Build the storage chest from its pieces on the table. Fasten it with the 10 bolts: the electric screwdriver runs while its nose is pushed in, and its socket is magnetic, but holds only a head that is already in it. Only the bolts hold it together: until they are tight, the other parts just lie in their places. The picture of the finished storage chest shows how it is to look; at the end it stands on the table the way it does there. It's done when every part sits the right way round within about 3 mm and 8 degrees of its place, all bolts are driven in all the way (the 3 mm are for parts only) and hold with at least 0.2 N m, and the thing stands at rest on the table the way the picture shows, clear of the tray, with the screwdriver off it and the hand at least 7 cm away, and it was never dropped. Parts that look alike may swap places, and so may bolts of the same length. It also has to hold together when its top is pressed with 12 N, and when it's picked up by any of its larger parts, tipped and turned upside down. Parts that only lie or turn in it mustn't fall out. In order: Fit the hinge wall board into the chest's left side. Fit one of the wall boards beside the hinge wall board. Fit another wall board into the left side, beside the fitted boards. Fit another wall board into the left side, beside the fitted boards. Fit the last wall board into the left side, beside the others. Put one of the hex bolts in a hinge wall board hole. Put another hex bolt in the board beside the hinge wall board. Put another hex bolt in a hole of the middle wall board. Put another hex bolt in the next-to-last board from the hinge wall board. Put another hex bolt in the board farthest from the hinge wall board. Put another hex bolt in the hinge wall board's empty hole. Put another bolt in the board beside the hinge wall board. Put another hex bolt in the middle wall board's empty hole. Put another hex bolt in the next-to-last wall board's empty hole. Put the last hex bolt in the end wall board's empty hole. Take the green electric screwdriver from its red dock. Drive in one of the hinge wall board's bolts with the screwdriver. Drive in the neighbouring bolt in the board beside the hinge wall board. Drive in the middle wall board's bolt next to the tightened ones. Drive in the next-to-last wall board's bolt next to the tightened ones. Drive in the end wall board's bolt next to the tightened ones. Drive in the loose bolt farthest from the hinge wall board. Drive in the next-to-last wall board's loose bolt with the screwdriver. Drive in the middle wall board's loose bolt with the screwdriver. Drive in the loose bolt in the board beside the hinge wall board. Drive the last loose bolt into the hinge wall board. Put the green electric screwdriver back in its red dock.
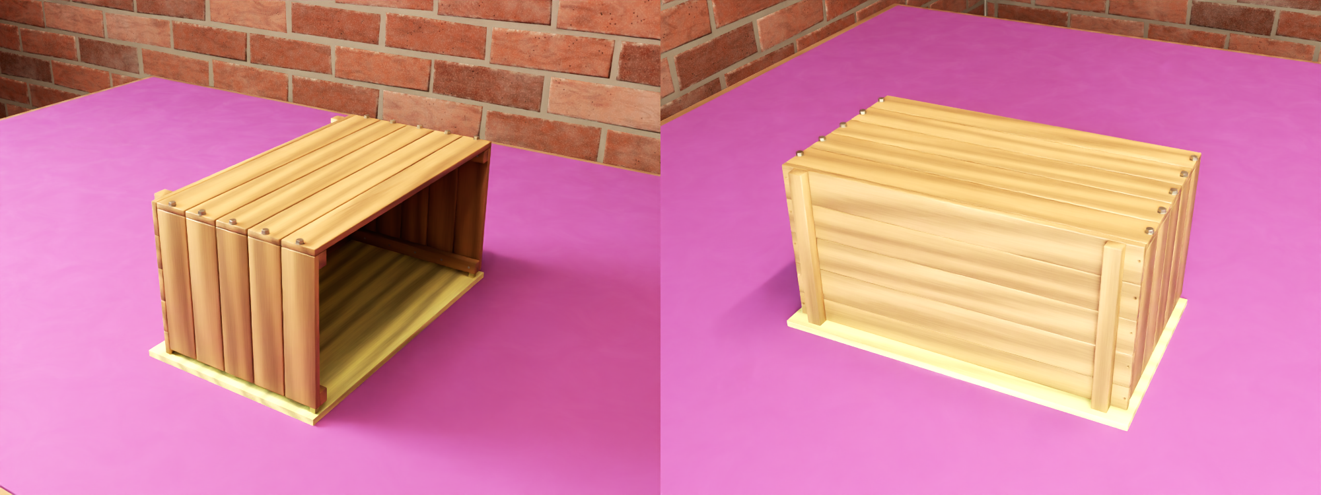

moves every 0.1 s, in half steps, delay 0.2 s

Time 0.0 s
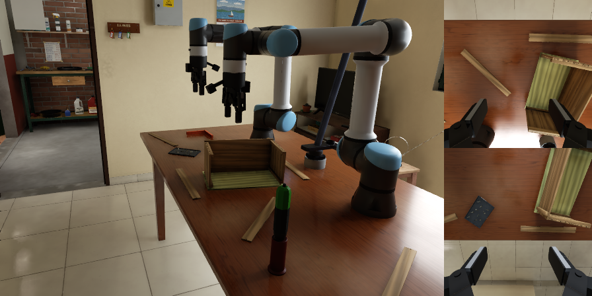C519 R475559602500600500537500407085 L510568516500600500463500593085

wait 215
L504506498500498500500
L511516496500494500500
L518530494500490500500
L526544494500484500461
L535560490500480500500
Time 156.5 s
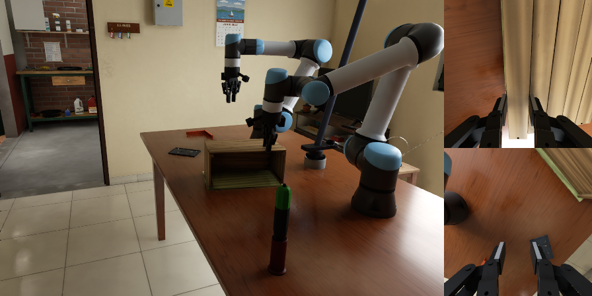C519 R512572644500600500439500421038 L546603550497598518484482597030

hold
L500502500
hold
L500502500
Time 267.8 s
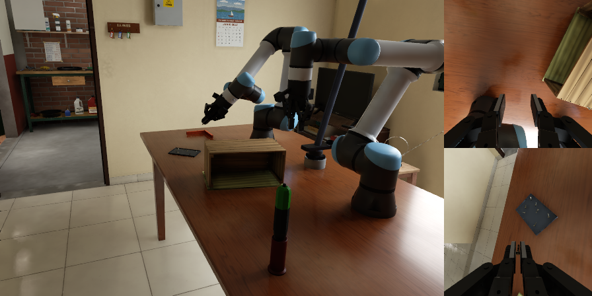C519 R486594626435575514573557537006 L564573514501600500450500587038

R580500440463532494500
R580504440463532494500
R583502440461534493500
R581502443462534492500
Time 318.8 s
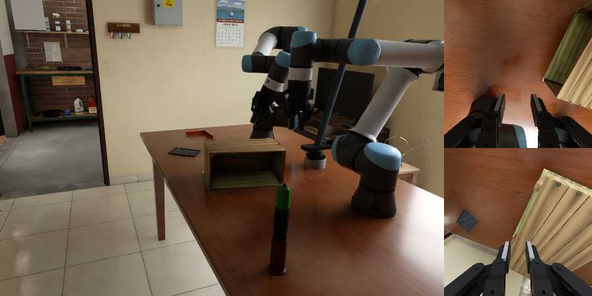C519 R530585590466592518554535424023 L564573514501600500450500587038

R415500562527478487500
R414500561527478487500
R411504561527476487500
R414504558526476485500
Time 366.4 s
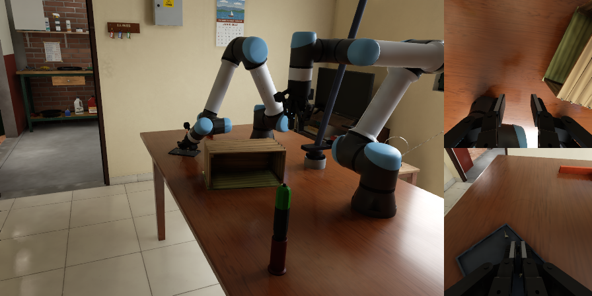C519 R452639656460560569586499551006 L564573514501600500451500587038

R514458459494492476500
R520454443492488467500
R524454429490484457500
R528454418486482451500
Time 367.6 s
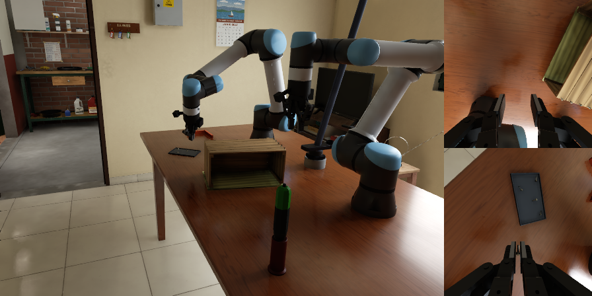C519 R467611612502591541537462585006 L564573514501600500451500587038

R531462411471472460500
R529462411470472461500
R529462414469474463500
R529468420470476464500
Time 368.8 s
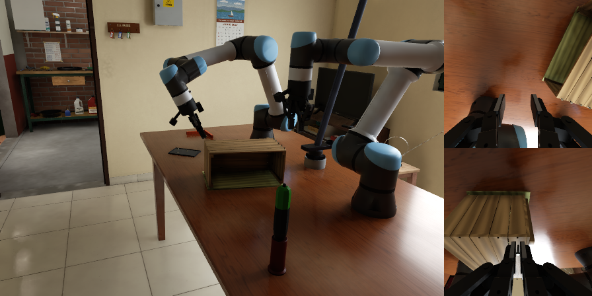C519 R481599573546588509482500598006 L564573514501600500451500587038

hold
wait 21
R500504500
R498508499
R498510499
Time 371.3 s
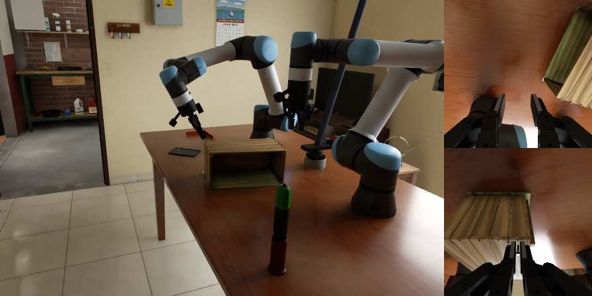C519 R481599573546588508482500598006 L564573514501600500451500587038

R500510500
hold
R500504500
hold
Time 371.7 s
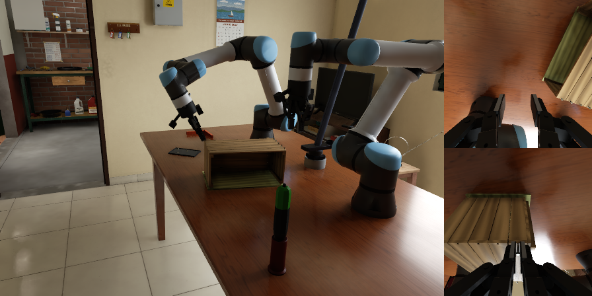C519 R481601573546588508482500598006 L564573514501600500451500587038

R500504500
R500504500
hold
hold
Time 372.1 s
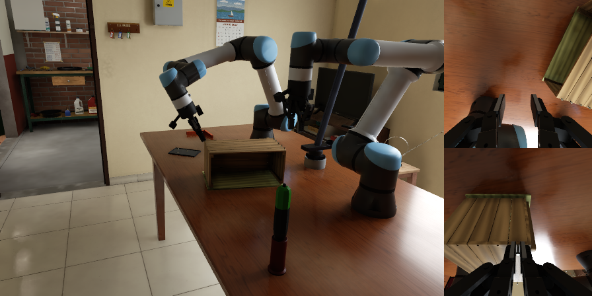C519 R481602573546588508482500598006 L564573514501600500451500587038

R500502500
hold
R500504500
R500502500
hold
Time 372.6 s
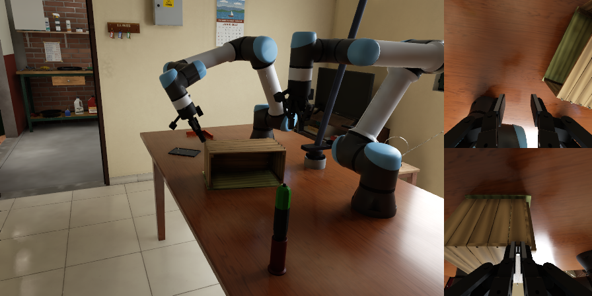C519 R481602573546588508482500598006 L564573514501600500451500587038

hold
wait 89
R500500500500500500514
R500500500500500500508
hold
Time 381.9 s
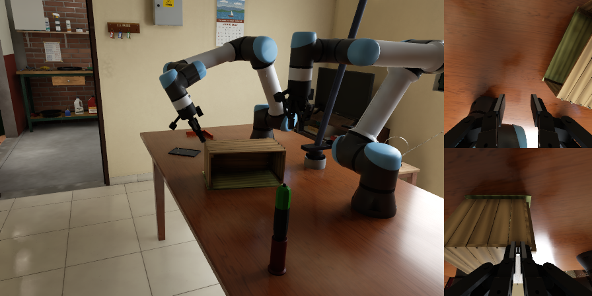C519 R481602573546588508482500598006 L564573514501600500451500587038

hold
hold
hold
hold
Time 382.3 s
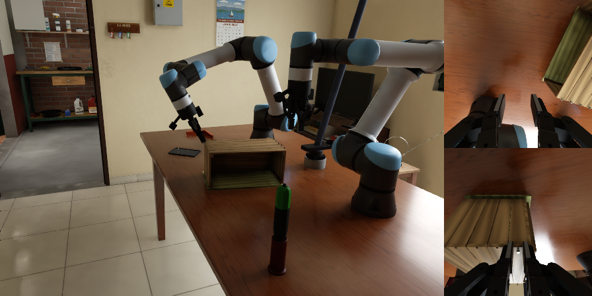C519 R481602573546588508482500598014 L564573514501600500451500587038

R500498500
R500496500
R498492499
R496486499500502500500
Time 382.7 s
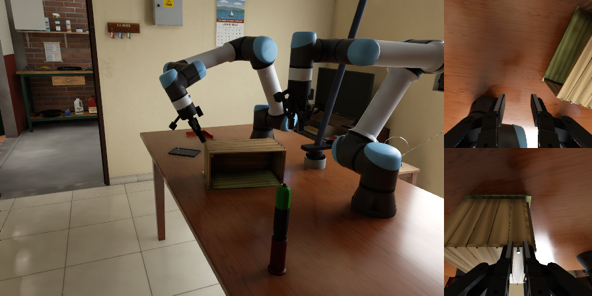C519 R481602573546588508482500598014 L564573514501600500451500587038

R493478502
R488474505503510500500
R482476508506522502500
R475484513509536505500
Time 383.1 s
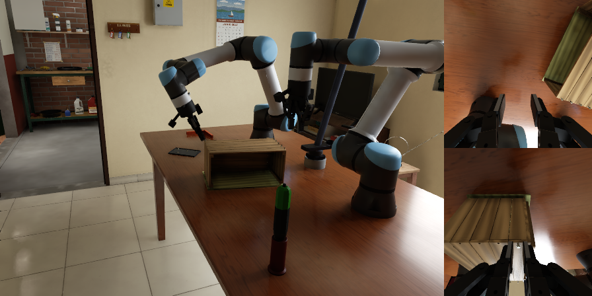C519 R479598573546588507486499599014 L564573514501600500451500587038

R467494520513550506500
R461504524515562507500
R458514527516572509500
R456518530518578507508
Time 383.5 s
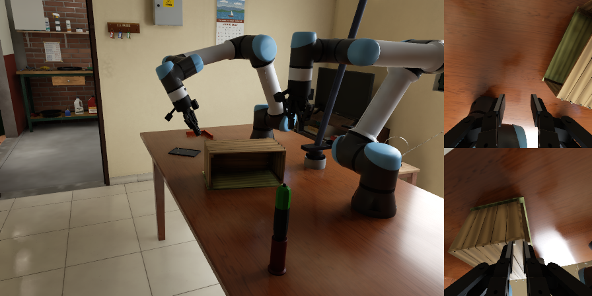C519 R472596577543590500522490597014 L564573514501600501451500587038

R459520533516578506500
R462518536515576505500
R463518540513578500500
R469522542510580498500
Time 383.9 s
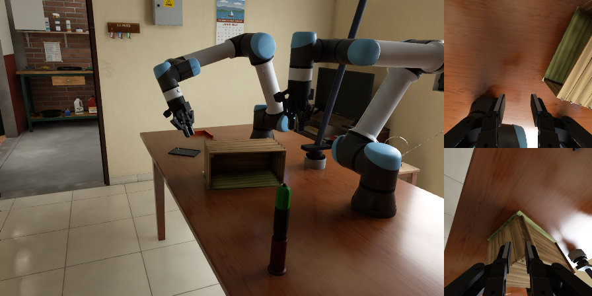C519 R464600583537592489567482571022 L564573514501600501451500587038

R477522546510580495500
R482522548509580492500
R485522551506580490500
R485522551503580487500
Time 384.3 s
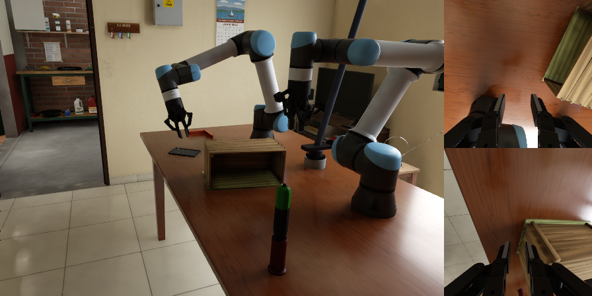C519 R458604593529593477595475520022 L564573514501600501451500587038

R484522552503580484500
R485522551503576481500
R485522551501576480500
R485524551500576479500
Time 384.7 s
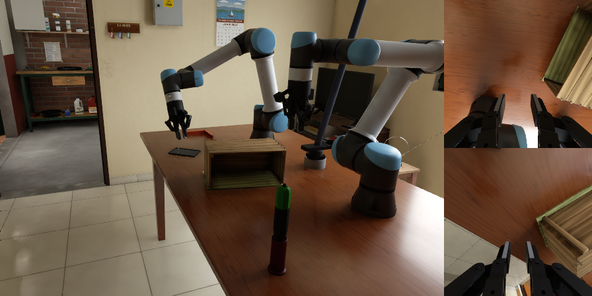C519 R455609604522591465585465462022 L564573514501600501451500587038

R485524551498576475500
R484524552495576472500
R485524551493574471500
R487524549493572471500
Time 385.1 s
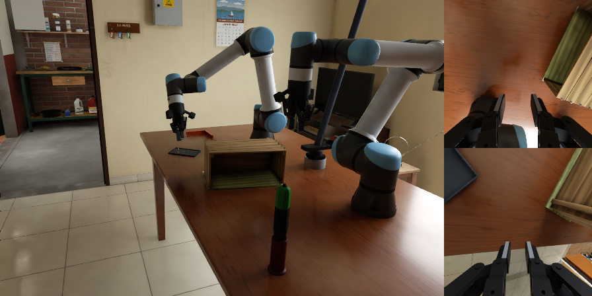C519 R451614615514587453543452423022 L564573514501600501451500587038

R485524551492572467500
R488520551490570465500
R494520550489570461500
R501520551487568460500
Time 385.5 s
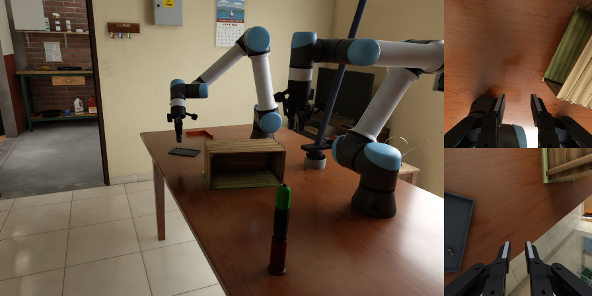C519 R448620628505581442477444420022 L564573514501600501451500587038

R508522549485566459500
R515520547482564456500
R521518549479562453500
R521516549481558452500
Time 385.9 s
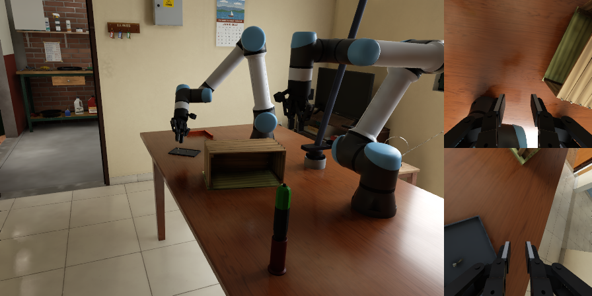C519 R450624639497574432426453452022 L564573514501600501451500587038

R519520548479556451500
R519522543479552453500
R517526536483544459500
R512528529488534468500
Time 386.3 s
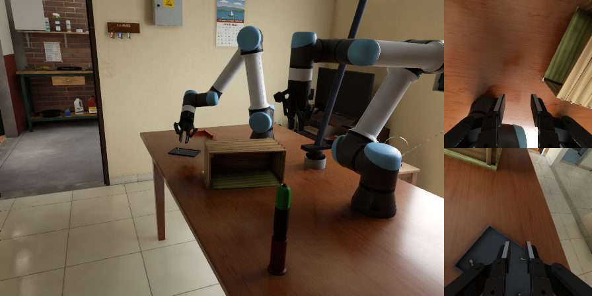C519 R454628648492565425403478491022 L564573514501600501451500587038

R509530521491524479500
R505526512495514488500
R502520507
R500512503
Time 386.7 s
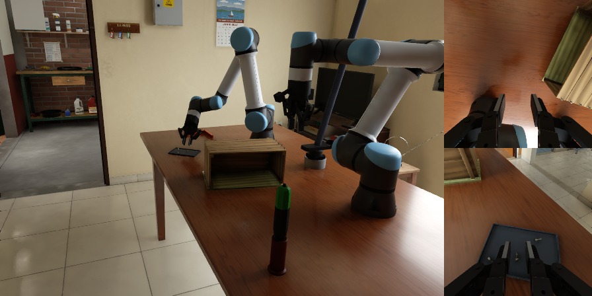C519 R456634654487560421401499515022 L564573514501600501451500587038

hold
hold
hold
hold
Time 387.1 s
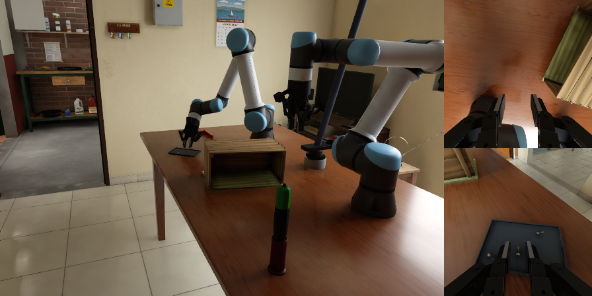C519 R456636654487560421401500517022 L564573514501600500451500587038

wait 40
R500500500500500500493
R500504500
R500508497
R500512497500498500500
R498512499
R500510500
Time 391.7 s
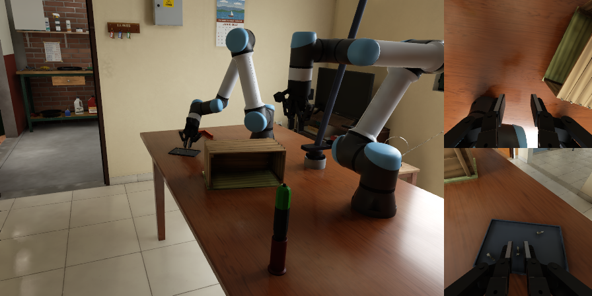C519 R456637654487560421401500516015 L564573514501600500451500587038

R500506500
R500504500
hold
R500502500
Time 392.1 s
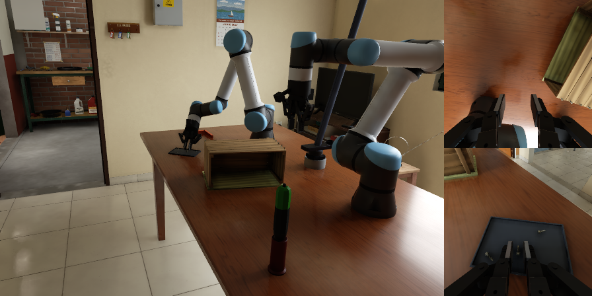C519 R456639654488560421401500516015 L564573514501600500451500587038

R500502500
R500502500
R500502500
R500504500
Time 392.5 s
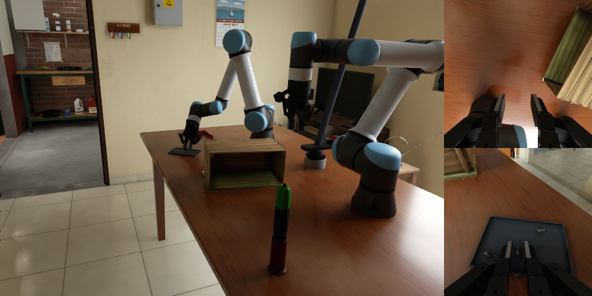C519 R456639654488560421401500516015 L564573514501600500451500587038

hold
R500502500
R500502500
hold
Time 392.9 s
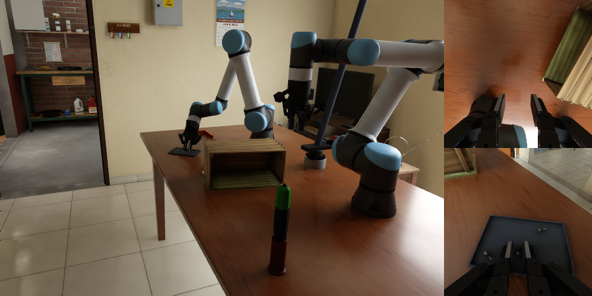C519 R456640654487560421401500516015 L564573514501600500451500587038

R500502500500500500492
R500504500500500500492
R500502500500500500492
hold
hold
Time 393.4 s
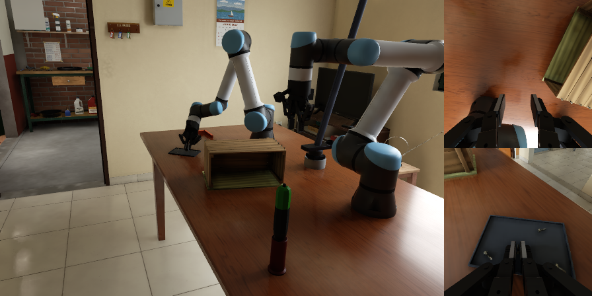C519 R456640654487560421401500516007 L564573514501600500451500587038

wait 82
R500496500
R498490499
R498478493502494504500
R496470486505488510500
R491466479510478519500
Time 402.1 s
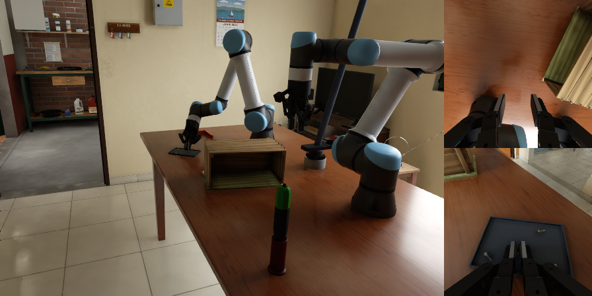C519 R456638653488560421401499514007 L564573514501600500451500587038

R489466472512468529500
R486470461516458537500
R482474453518450544500
R482480448521446547500
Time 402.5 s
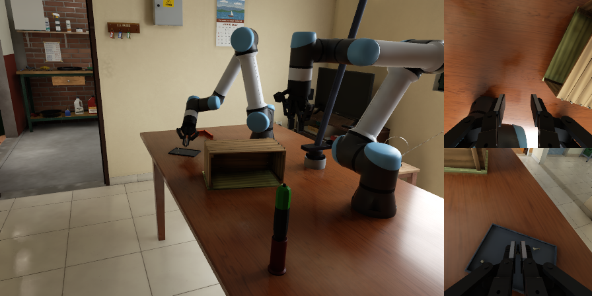C519 R454631647493565425403478490007 L564573514501600500451500587038

R480480446519442548500
R483478446518440547500
R489480448516440546500
R493478447515438544500
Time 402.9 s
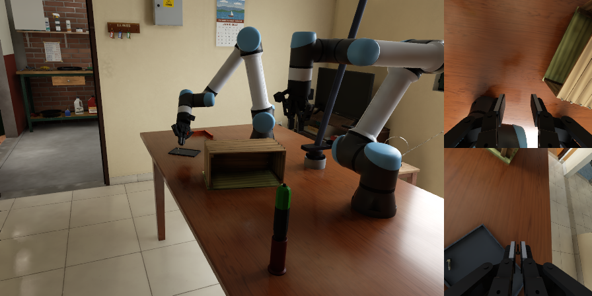C519 R450626635499574433430452447007 L564573514501600500451500587038

R499478446513436540500
R506478447513434537500
R513478448510432535500
R514476446508430533500
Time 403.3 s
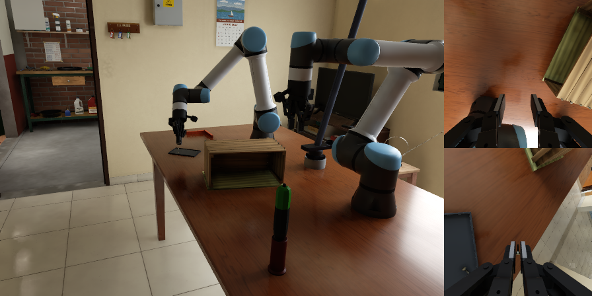C519 R449622624506582442480444419007 L564573514501600500451500587038

R516476448508432531500
R517476446507428529500
R517476446505426528500
R515476449502428525500
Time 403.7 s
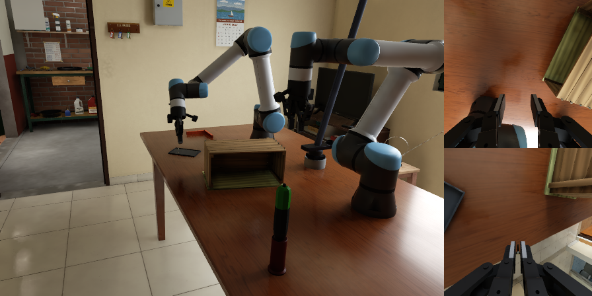C519 R453616611515587454544452424007 L564573514501600500451500587038

R513476448500426524500
R513476448500426521500
R516476448499426520500
R516474448497424519500
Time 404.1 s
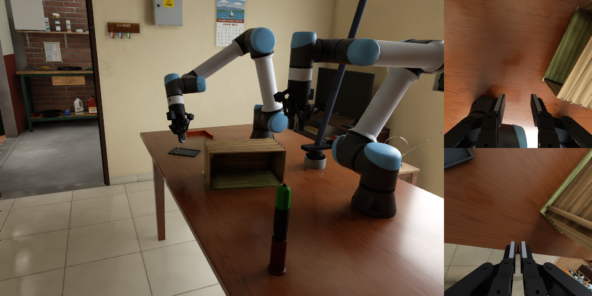C519 R456612601521591463581463455007 L564573514501600500451500587038

R514476446497424516500
R514476446495424512500
R516474448494424510500
R519474453492424509500
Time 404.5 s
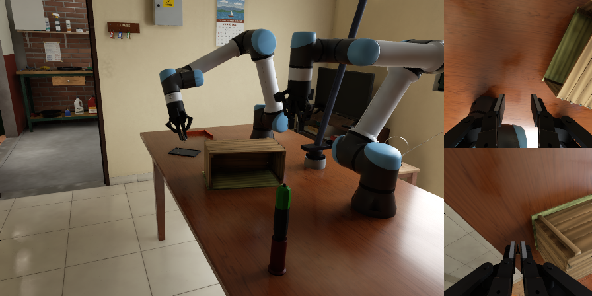C519 R459606589528593475596474510007 L564573514501600500451500587038

R525476456490424505500
R531478458489424501500
R537480460487424500500
R541480464484424497500
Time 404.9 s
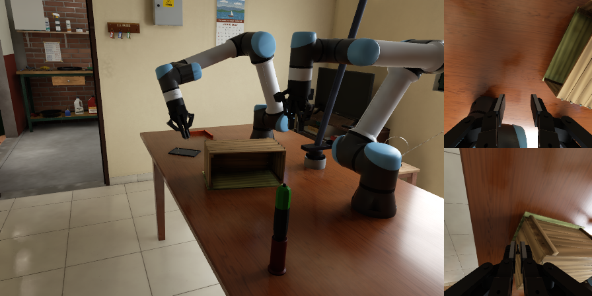C519 R465601579535593487575480563007 L564573514501600500451500587038

R546480465484424494500
R544482467482426493500
R544486467484428491500
R538494472487438491500
